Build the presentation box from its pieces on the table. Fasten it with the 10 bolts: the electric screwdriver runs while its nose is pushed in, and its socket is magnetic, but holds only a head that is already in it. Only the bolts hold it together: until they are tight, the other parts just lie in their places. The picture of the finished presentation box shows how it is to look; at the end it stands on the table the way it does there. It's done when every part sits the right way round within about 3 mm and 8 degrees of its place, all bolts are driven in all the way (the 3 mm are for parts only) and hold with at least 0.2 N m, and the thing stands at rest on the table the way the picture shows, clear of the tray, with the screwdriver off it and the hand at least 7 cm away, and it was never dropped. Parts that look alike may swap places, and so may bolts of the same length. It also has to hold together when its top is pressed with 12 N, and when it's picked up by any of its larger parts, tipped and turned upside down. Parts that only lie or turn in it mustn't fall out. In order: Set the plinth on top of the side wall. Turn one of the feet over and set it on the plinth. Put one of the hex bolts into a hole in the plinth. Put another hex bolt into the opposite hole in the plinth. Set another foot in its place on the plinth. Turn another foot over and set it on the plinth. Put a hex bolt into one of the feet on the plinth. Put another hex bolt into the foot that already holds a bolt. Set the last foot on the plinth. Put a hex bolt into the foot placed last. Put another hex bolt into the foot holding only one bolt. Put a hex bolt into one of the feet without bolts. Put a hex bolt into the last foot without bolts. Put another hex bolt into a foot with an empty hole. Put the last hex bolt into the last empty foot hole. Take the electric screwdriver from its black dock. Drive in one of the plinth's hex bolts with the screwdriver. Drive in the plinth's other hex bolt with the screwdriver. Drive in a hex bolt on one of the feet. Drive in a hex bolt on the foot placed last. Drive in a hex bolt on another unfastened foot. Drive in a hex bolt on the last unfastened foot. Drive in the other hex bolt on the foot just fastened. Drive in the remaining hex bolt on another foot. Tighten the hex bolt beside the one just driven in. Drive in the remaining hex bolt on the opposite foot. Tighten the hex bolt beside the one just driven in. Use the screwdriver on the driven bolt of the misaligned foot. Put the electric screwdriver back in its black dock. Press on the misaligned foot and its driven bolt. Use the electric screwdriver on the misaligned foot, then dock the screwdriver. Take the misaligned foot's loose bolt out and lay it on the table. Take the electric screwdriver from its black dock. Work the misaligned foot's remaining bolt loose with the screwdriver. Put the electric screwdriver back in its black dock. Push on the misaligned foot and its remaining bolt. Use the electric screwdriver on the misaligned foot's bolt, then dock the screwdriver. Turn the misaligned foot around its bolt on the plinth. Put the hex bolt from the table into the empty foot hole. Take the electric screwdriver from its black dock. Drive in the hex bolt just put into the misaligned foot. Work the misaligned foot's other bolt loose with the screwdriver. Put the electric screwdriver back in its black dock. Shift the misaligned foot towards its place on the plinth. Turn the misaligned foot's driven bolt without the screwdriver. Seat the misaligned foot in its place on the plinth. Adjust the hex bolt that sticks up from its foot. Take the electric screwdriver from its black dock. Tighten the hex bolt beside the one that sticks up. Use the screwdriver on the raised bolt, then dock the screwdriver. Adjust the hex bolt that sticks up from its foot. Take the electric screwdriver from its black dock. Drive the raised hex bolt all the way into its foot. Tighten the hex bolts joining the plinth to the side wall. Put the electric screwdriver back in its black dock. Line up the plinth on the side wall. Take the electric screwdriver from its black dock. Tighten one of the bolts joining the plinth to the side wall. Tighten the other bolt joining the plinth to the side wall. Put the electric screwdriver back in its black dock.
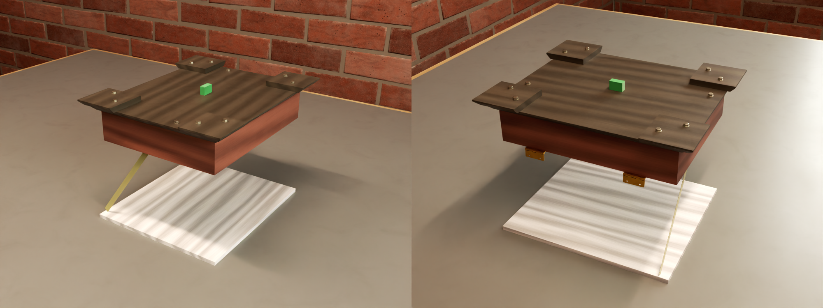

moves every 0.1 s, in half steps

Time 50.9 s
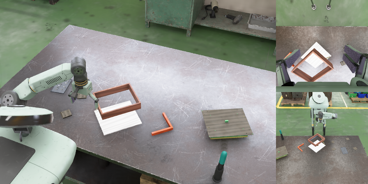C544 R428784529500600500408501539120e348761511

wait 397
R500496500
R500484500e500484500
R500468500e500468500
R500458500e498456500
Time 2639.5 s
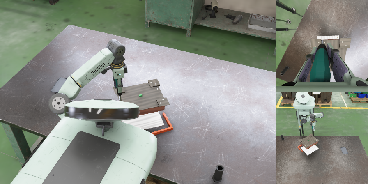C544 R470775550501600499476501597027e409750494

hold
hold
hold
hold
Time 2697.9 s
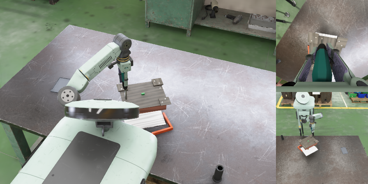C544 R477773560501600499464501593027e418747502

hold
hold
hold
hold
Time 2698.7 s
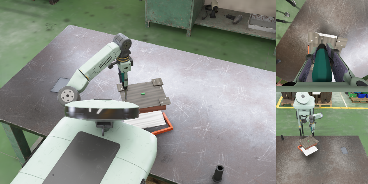C544 R477774560501600499464501593027e418747502

hold
hold
hold
hold
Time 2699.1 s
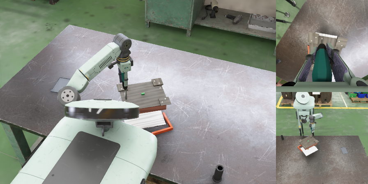C544 R477774560501600499464501593027e418747502

hold
hold
hold
hold
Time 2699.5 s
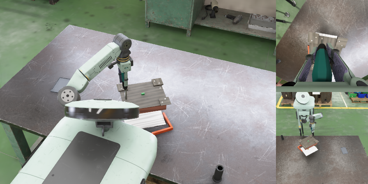C544 R477774560501600499464501593027e418747502

hold
hold
hold
hold
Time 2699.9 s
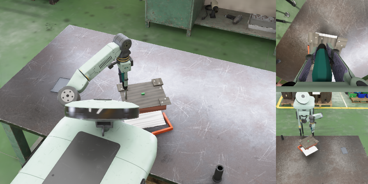C544 R477774560501600499464501593027e418747502

hold
hold
hold
hold
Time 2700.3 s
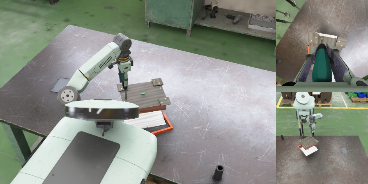C544 R477774560501600499464501593027e418747502

hold
hold
hold
hold
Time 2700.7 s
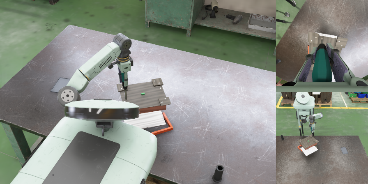C544 R477774560501600499464501593027e418747502

hold
hold
hold
hold
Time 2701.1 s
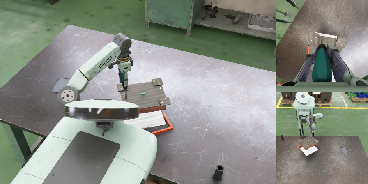C544 R477774560501600499464501593027e418747502

hold
hold
hold
hold
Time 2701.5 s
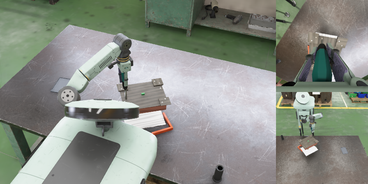C544 R477774560501600499464501593027e418747502

hold
hold
hold
hold
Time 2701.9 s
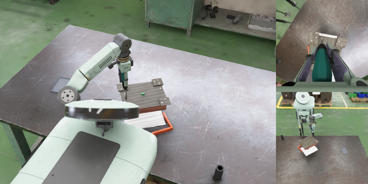C544 R477774560501600499464501593027e418747502

hold
hold
hold
hold
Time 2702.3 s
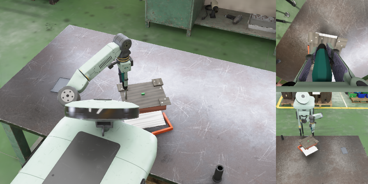C544 R477774560501600499464501593027e418747502

hold
hold
hold
hold
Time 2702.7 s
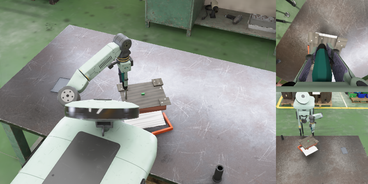C544 R477774560501600499464501593027e418747502

hold
hold
hold
hold
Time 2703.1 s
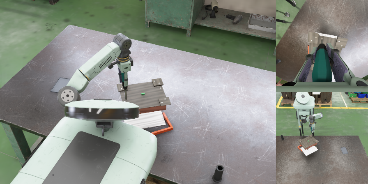C544 R477774560501600499464501593027e418747502

hold
hold
hold
hold
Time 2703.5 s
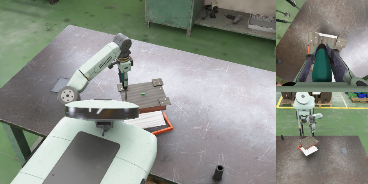C544 R477774560501600499464501593027e418747502

hold
hold
hold
hold
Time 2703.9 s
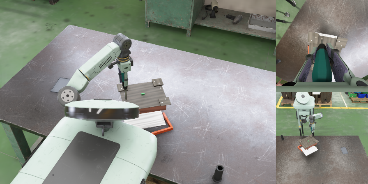C544 R477774560501600499464501593027e418747502

hold
hold
hold
hold
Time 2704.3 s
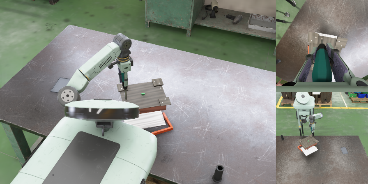C544 R477774560501600499464501593027e418747502

hold
hold
hold
hold
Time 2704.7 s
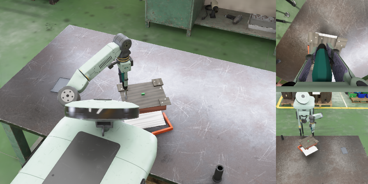C544 R477774560501600499464501593027e418747502

hold
hold
hold
hold
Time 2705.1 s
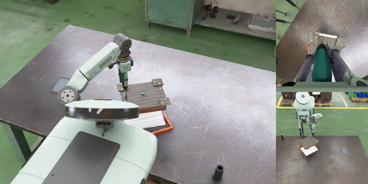C544 R477774560501600499464501593027e418747502

hold
hold
hold
hold
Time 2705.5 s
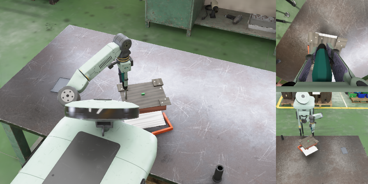C544 R477774560501600499464501593027e418747502

hold
hold
hold
hold
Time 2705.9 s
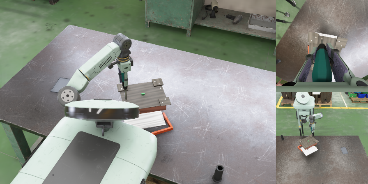C544 R477774560501600499464501593027e418747502

hold
hold
hold
hold
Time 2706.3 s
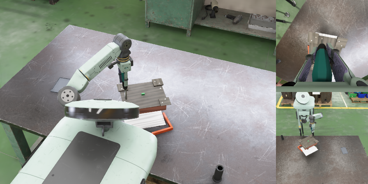C544 R477774560501600499464501593027e418747502

hold
hold
hold
hold
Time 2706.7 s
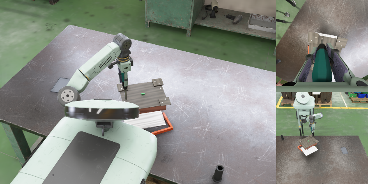C544 R477774560501600499464501593027e418747502

hold
hold
hold
hold
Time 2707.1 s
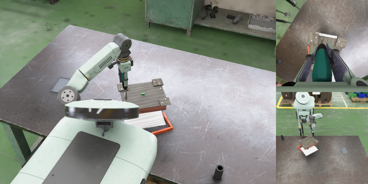C544 R477774560501600499464501593027e418747502

hold
hold
hold
hold
